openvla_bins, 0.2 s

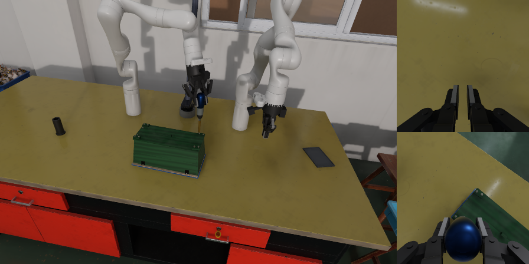R 9 -134 1030, 16 96 22, -89 24 -40, 35. L 282 -1 1024, -5 82 57, 0 -57 82, 11. Camera 809, 5 -82 -58

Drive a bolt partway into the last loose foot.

123 137 106 127 155 147 75 128 128 128 128 128 128 33
